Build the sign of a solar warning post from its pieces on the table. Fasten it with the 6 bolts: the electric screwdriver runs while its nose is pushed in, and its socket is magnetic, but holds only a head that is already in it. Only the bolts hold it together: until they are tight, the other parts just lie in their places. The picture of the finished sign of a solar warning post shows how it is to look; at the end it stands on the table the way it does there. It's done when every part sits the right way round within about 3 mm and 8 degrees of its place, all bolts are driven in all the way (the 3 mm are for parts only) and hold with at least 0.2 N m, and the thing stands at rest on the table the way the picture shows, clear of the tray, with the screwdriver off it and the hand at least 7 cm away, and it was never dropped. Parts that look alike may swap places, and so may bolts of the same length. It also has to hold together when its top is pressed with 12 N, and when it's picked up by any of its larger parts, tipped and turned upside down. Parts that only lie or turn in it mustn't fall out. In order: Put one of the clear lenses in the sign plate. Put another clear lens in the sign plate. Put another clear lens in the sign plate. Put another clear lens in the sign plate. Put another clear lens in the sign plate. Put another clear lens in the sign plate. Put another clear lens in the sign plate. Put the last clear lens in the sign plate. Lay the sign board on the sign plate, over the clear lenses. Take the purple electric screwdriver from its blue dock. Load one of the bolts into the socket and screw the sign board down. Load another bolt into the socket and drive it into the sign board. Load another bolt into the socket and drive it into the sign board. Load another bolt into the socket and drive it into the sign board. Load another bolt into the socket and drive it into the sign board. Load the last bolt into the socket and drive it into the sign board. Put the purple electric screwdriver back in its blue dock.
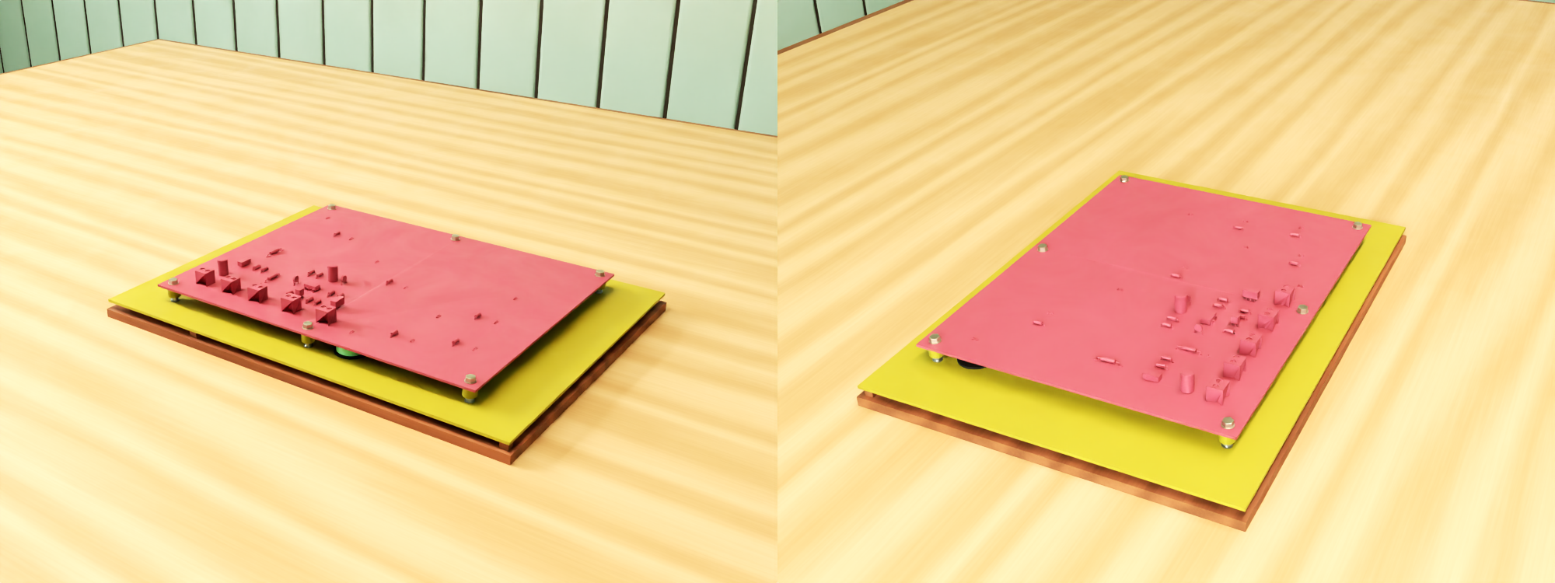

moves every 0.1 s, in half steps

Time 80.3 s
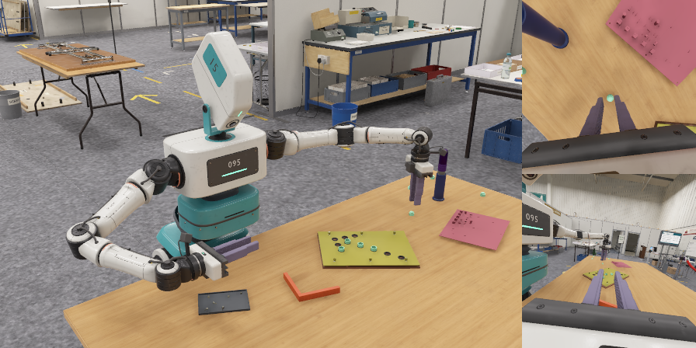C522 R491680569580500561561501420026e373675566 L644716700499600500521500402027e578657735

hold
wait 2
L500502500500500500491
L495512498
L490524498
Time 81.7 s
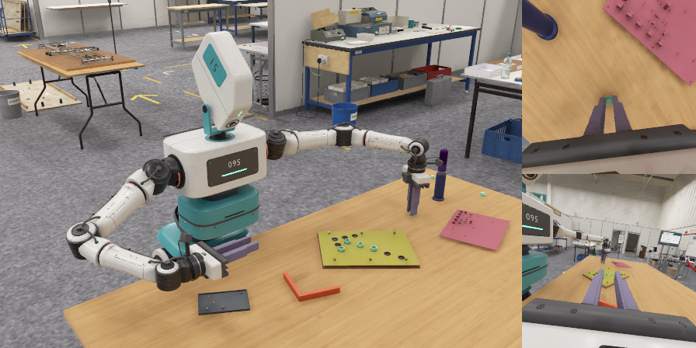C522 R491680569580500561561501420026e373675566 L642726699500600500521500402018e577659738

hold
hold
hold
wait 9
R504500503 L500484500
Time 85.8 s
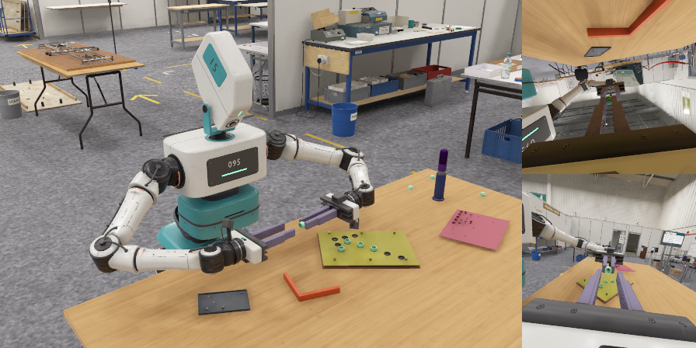C522 R517681588579500561561500421036e390683561 L526681595420505440560499420014e582676711

R508502507 L458492464496498509500
R508500507 L479498482
R508500507 L493502495
hold
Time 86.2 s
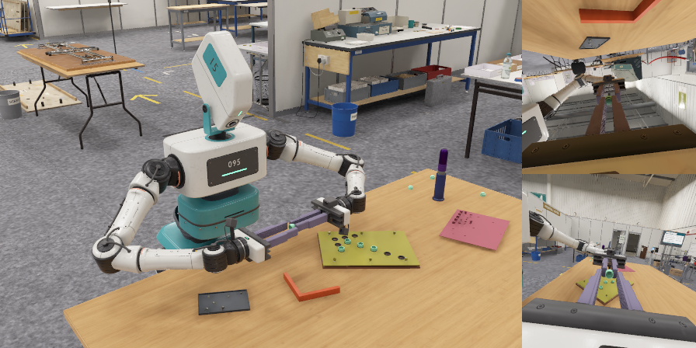C522 R519681590579500561561501421036e392684561 L520680590420500440560500420014e581679706

R501500502
R500500500500500500464
hold
hold
hold
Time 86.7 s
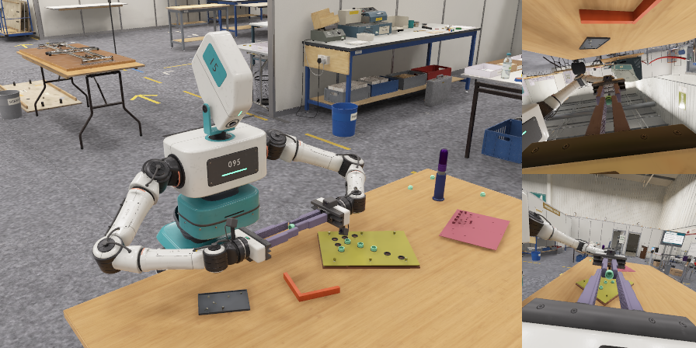C522 R520681590579500561561501421030e392684561 L520680590420500440560500420014e581679706

hold
hold
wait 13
L500500500501500502514
L500500500501500502512
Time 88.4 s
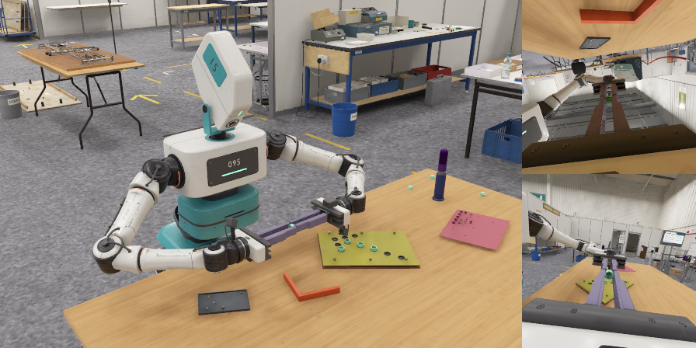C522 R520681590579500561561501421019e392684561 L520680590420500440560500420014e581679706

hold
hold
hold
hold
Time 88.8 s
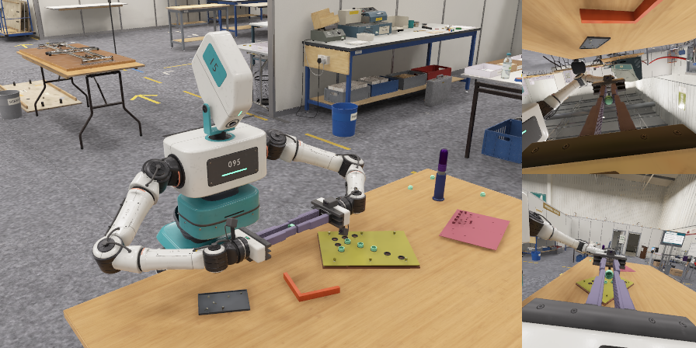C522 R520681590579500561561501421019e392684561 L520680590420500440560500420026e581679706

R500492500 L507498505
R500478500 L520496516
R496458497e495474491 L528480523
R490440494 L529452525
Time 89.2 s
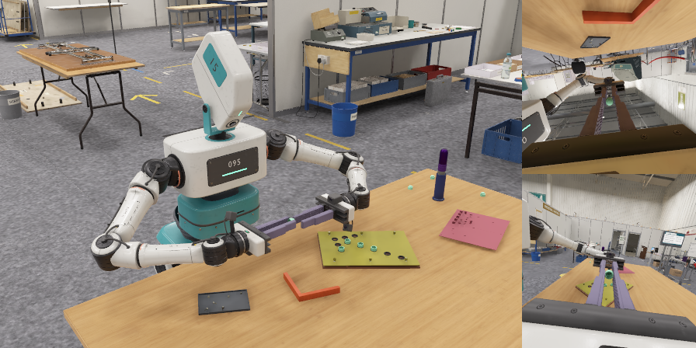C522 R519674590579500561561501421019e391681560 L524677594420500440560500420026e581678709

R483430489 L526428523
R474424485 L524418523e510456522
R470426482 L523416522
R473430483 L519418519
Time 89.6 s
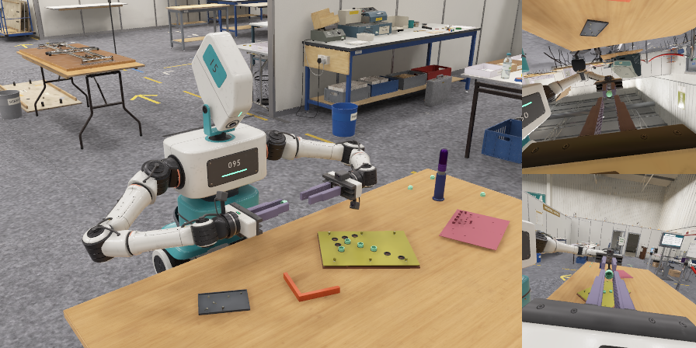C522 R513658586579500561561501421019e388673559 L530658599420500440560500420026e583669714

R479442486 L515432515
R484460488e490478498 L510454510
R491478491 L507472505
R497490495
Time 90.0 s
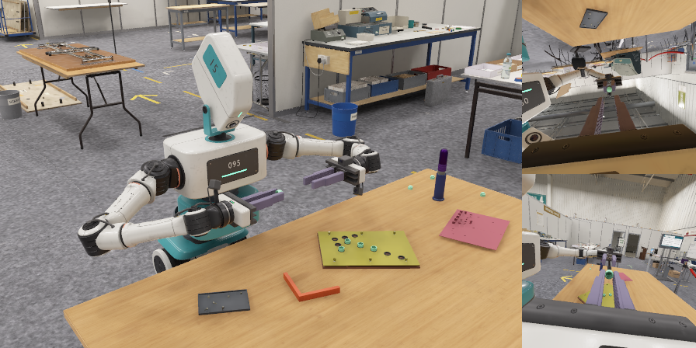C522 R510650584579500561561501421019e385668558 L532649601420500440560500420026e584665715

hold
hold
L500500500
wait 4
R500498500 L500498500
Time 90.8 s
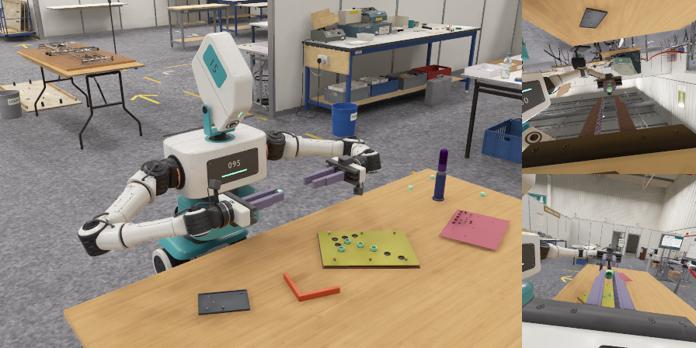C522 R510650584579500561561501421019e385668558 L532649601420500440560500420026e584665715

R500492500 L501494502
R500490500 L501492502
hold
hold
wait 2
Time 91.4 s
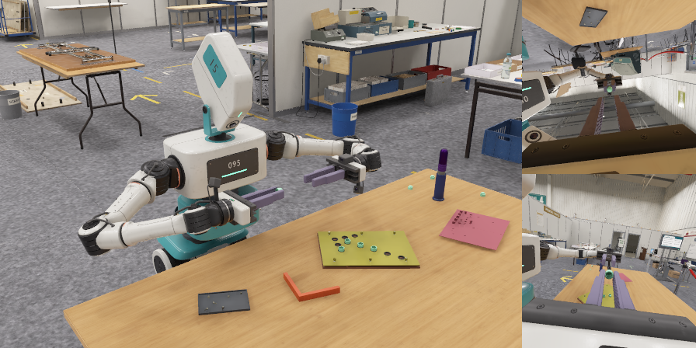C522 R510649584579500561561501421019e386668558 L532648601420500440560500420026e584665715

hold
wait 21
R500494500 L500494500e499490503
R500482500 L500482500e499478503
R498470501 L500470500e499466503
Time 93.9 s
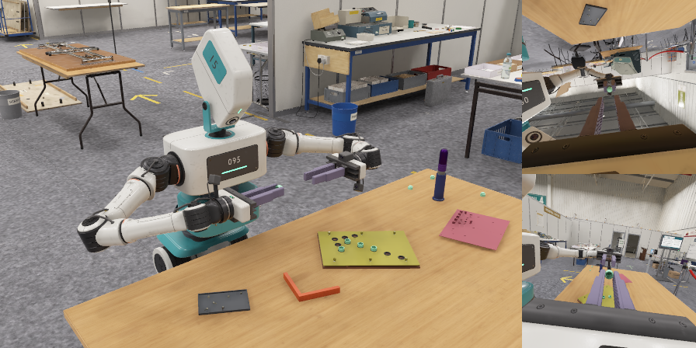C522 R510646584579500561561501421019e386665558 L532645601420500440560500420026e584662715

R500458500e498460501 L500458500e501456502
R500448500e500452500 L500446500e501446502
R500442500e500442500 L500442500e501440502
R500438500e498438501 L500440500e499438503
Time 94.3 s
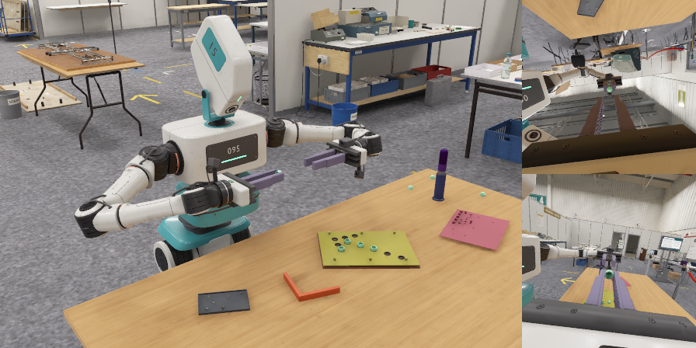C522 R510634584579500561561500421019e386654558 L532633601420500440560500420026e584650715

R500440500e499440503 L500442500e498442501
R500448500e499448503 L500446500e498448501
R499458498e500458504 L500456500e496456502
R500470500e500470504 L500470500
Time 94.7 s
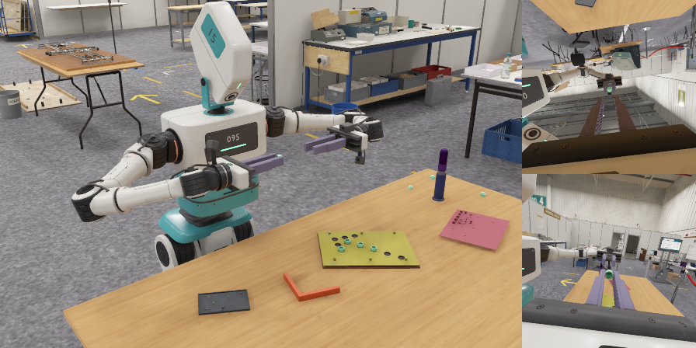C522 R510623584579500561561501421019e385643558 L532622601420500440560500420026e584639715

R500484500 L500486500
hold
hold
hold
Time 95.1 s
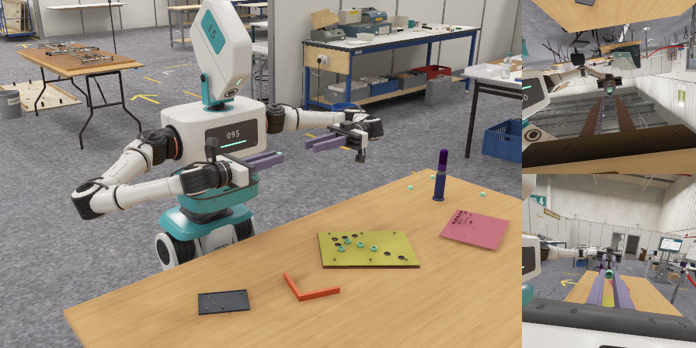C522 R510622584579500561561501421019e385641558 L532621601420500440560500420026e584636716

hold
L500498500
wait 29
L499500498 B499500497
R495500496500502500500 L495500496 B498500491
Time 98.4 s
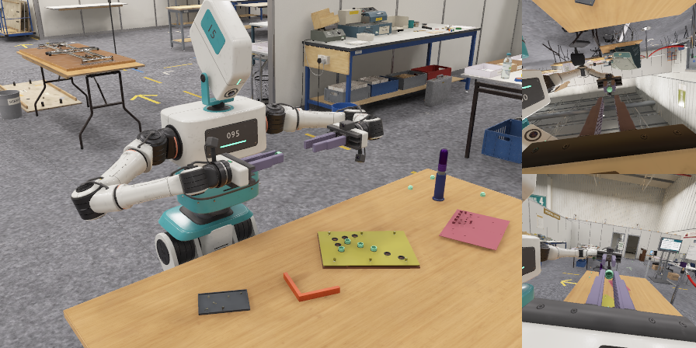C522 R510622584580500561561501420019e385641558 L532621601420500440560500420026e584636715

R487500493500504500500 L490500490500502500500 B496500484
R481500490500506500500 L485500485499506498500 B494500477
R480500488500506500500 L483500486500506500500 B492500471
R481500490500506500500 L482500487500506500500 B491500464
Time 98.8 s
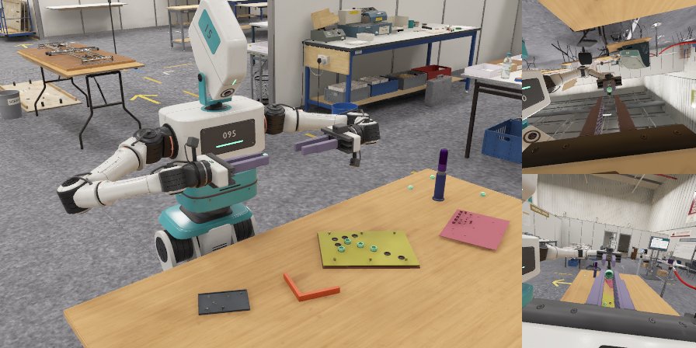C522 R498622580586500552552501414019e371640567 L522621595414500448552500414026e585637704

R480500493500506500500 L483500486500506500500 B490501458
R480500493500504500500 L483500486500506500500 B488501453
R481500494499504498500 L483500489500504500500 B487501447
R479500495499504498500 L481500490500504500500 B486500442
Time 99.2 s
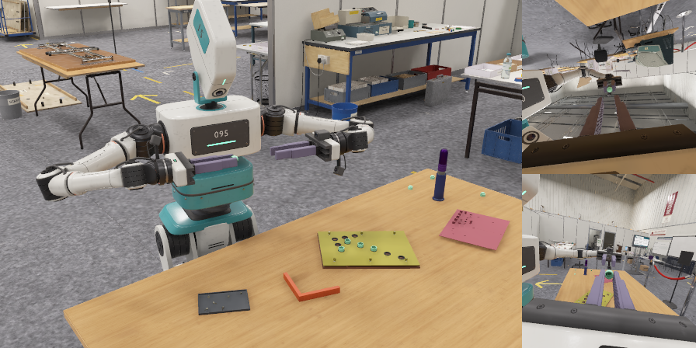C522 R477622578594500535535500406019e349640588 L502621588406500466534500406026e584637682

R481500494500504500500 L482500492500504500500 B484501437
R483498498500504500500 L483498493500504500500 B483501433
R485498501500504500500 L486498496 B482501430
R486500499500504500500 L486500496500502500500 B482501427
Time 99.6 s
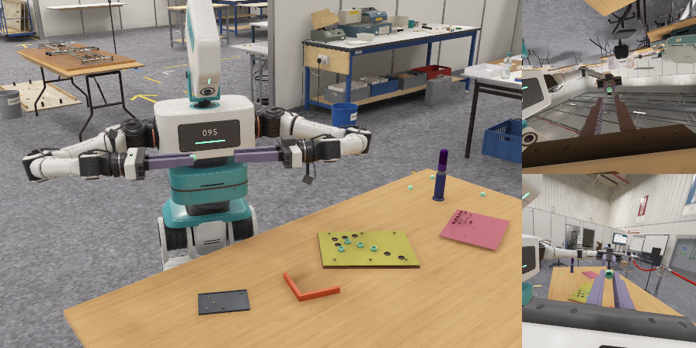C522 R447621581599500511511500401019e325638622 L475621585401500489511500401026e576638657

R487502498 L488500495500504500500 B481501423
R491500500500502500500 L489500497 B480502421
R492498502 L491500500500502500500 B480502420
R495498503500502500500 L495498503 B480502419
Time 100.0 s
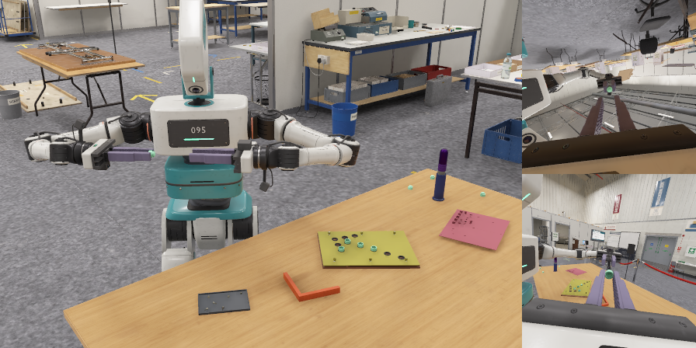C522 R417621593599500485485500401019e311638665 L445621589401500516484500401026e561638633

R496500502 L496500500 B480501418
R496500502 L496500500 B480501418
L498500501 B480501419
B480502420
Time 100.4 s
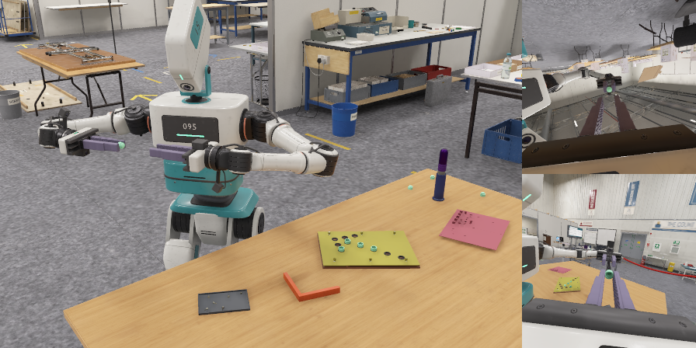C522 R392621613592499460460500408019e307637710 L417621602409500541459500409026e541638614

R504500498 L504500500 B480502422
R505500497 L506500499 B481501424
R507500496500498500500 L508500498500498500500 B482501427
R508500494 L509500495 B483501431
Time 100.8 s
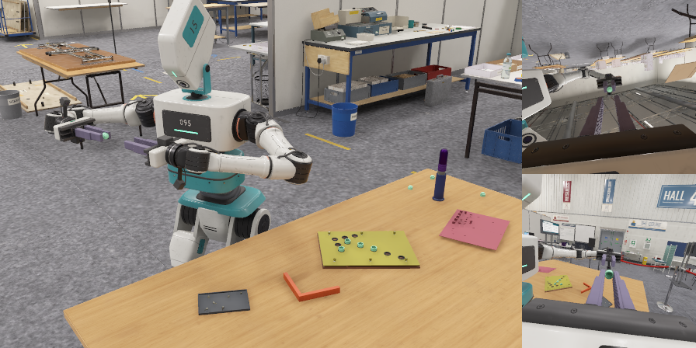C522 R374622636580500439439500420019e315638750 L397621619420500561439500420026e520638603

R510500490500496500500 L511500492500496500500 B484501435
R510500490 L511500492 B485501439
R510500490500496500500 L511500492500496500500 B486501444
R509500488500496500500 L513500491500496500500 B487500449
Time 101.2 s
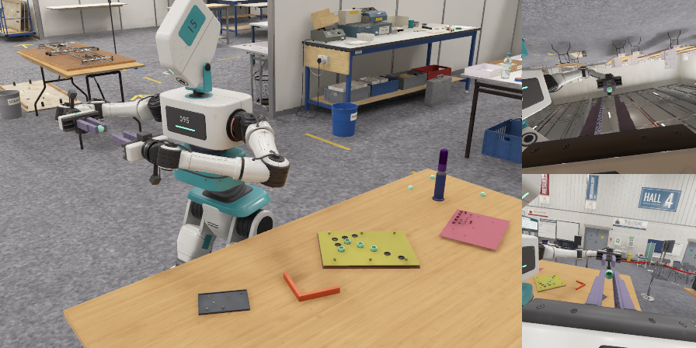C522 R366621655569499427427500431019e326639777 L386621635432500573427500432026e504638597

R510500485500496500500 L514500488500496500500 B488500455
R510500485500496500500 L514500488500496500500 B490500460
R512500484500496500500 L516500487500494500500 B492501467
R513500482500494500500 L517500484500494500500e529492503 B493501473
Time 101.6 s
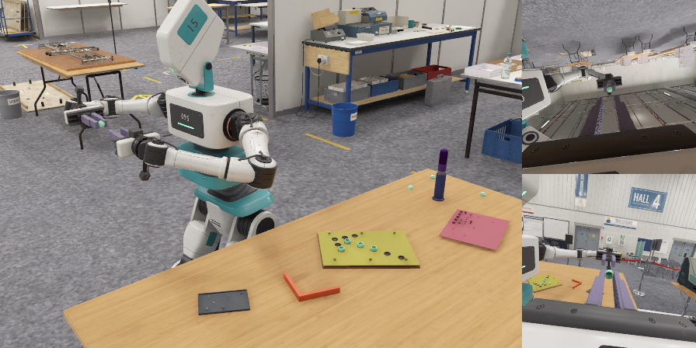C522 R364622666561499421421500439019e336640791 L381621645438500579421500438026e496638595

R512500480500494500500e490498473 L518500483500494500500 B495500480
R510500481500494500500 L515500485500494500500 B497500486
R511500483500494500500 L515500485500494500500 B499500493
R512502480500494500500 L516502483500494500500 B497500498
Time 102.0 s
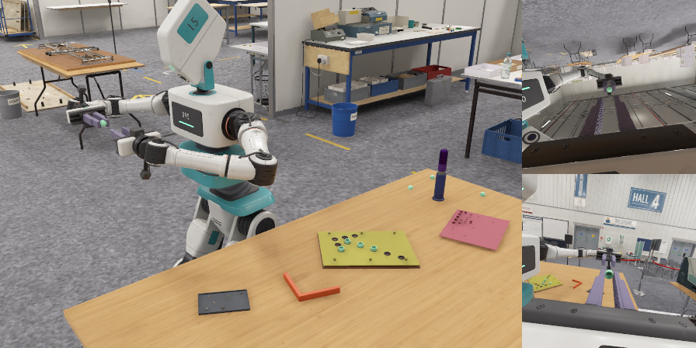C522 R365622667562499421421500438019e338640792 L382621646438500579421500438026e498636595

R511500483 L516500487500496500500 B491500501
R509498491500498500500 L511500494500498500500 B481500501
R507498496 L508498498 B472500500
B464500499
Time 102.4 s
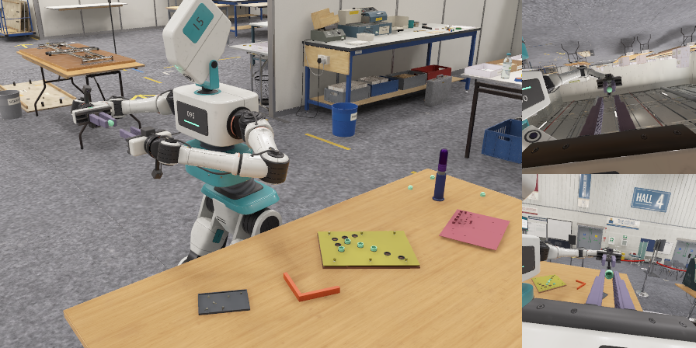C522 R372622669564499423423500436019e342641793 L391621648436500577423500436026e507636601

R499500503 L501498502 B456500499
L499500503 B449500500
R503498501 L501498502 B444500500
L502500499 B440500500
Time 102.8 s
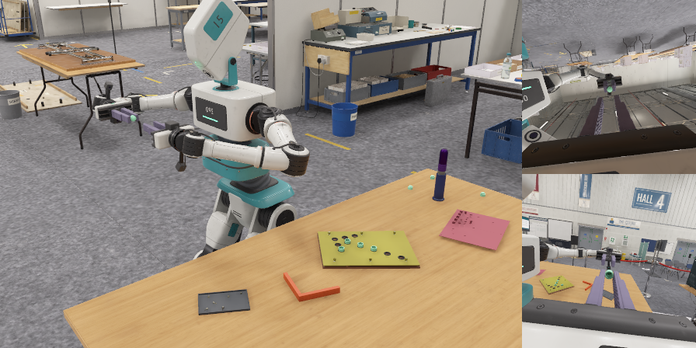C522 R389622683563499423423500437019e359641807 L408621662437500577423500437026e524636615

B437500499
B434500499
B433500500
B433500500
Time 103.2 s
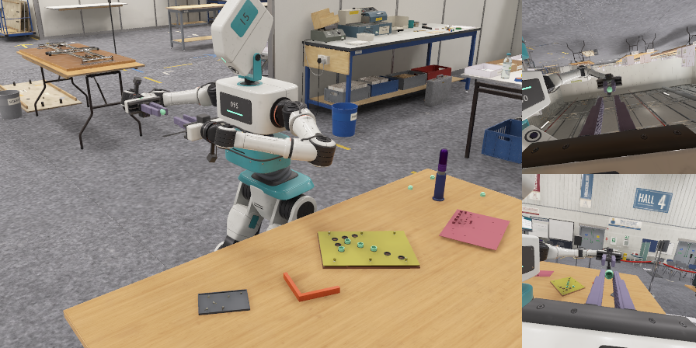C522 R412621702563499423423500437019e382641826 L430621681437500577423500437026e547636633

R500500500 B435500500
B438500500
B442500499
R498500501 L498500501 B446500499
